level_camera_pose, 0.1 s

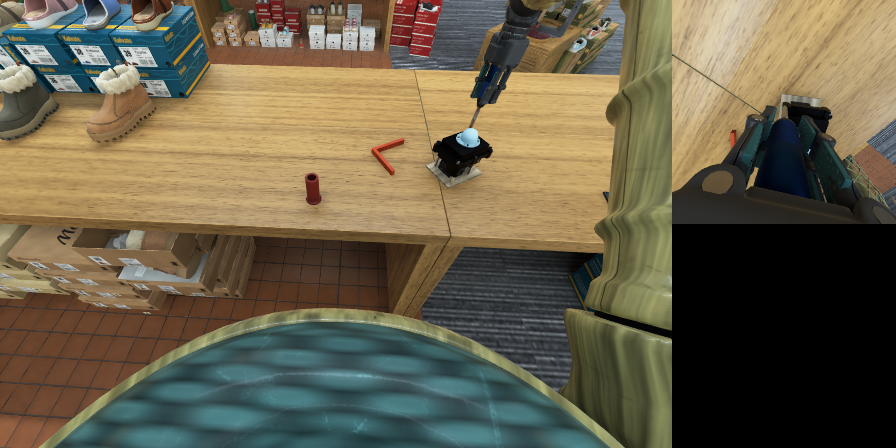R 439 439 792, -7 99 -10, 31 -7 -95, 31. Base. Camera 656, 0 81 59, 100 0 0
R610610448493599490531493405031 B500500500

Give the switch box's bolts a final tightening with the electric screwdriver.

R610610448493599490531493405000
